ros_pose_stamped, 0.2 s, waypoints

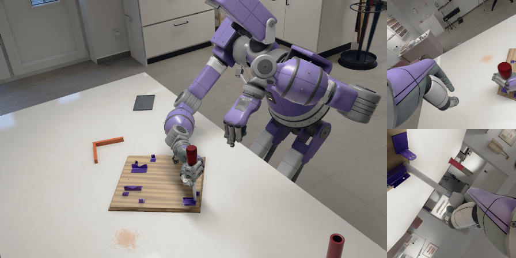R 591 223 149, 80 60 -5, -60 80 -3, 0, tips 35 64 102, 21 40 65, 5 39 65, -10 37 59. L 470 331 319, 0 0 -100, -97 -25 0, 5, tips 15 -32 124, 15 -62 125, 7 -44 74, -10 -41 66. Base. Camera 1052 1084 983, -43 -72 -55, -84 54 -6
right_pose: {position: {x: 0.5912, y: 0.2226, z: 0.1486}, orientation: {x: -0.241, y: 0.683, z: 0.209, w: 0.657}}
right_gripper: {position: 0.0000}
right_thumb: {thumb_x: 0.0349, thumb_y: 0.0643, thumb_z: 0.1021}
right_index: {index_x: 0.0205, index_y: 0.0399, index_z: 0.0654}
right_middle: {middle_x: 0.0051, middle_y: 0.0392, middle_z: 0.0648}
right_ring: {ring_x: -0.0099, ring_y: 0.0374, ring_z: 0.0586}
left_pose: {position: {x: 0.4703, y: 0.3306, z: 0.3191}, orientation: {x: 0.792, y: -0.611, z: 0.000, w: 0.000}}
left_gripper: {position: 0.0054}
left_thumb: {thumb_x: 0.0150, thumb_y: -0.0323, thumb_z: 0.1242}
left_index: {index_x: 0.0154, index_y: -0.0616, index_z: 0.1251}
left_middle: {middle_x: 0.0067, middle_y: -0.0438, middle_z: 0.0740}
left_ring: {ring_x: -0.0098, ring_y: -0.0405, ring_z: 0.0662}
base: {forward: 0.0000, left: 0.0000, turn_left: 0.000}

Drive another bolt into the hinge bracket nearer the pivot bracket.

right_pose: {position: {x: 0.5902, y: 0.2220, z: 0.1423}, orientation: {x: -0.241, y: 0.682, z: 0.209, w: 0.658}}
right_thumb: {thumb_x: 0.0345, thumb_y: 0.0645, thumb_z: 0.1020}
right_index: {index_x: 0.0208, index_y: 0.0466, index_z: 0.0588}
right_middle: {middle_x: 0.0054, middle_y: 0.0472, middle_z: 0.0591}
right_ring: {ring_x: -0.0101, ring_y: 0.0442, ring_z: 0.0542}
left_pose: {position: {x: 0.4708, y: 0.3306, z: 0.3191}, orientation: {x: 0.792, y: -0.611, z: 0.000, w: 0.000}}
left_thumb: {thumb_x: 0.0152, thumb_y: -0.0316, thumb_z: 0.1241}
left_middle: {middle_x: 0.0067, middle_y: -0.0437, middle_z: 0.0740}
left_ring: {ring_x: -0.0098, ring_y: -0.0406, ring_z: 0.0657}
base: {forward: -0.0001, left: 0.0001, turn_left: 0.000}
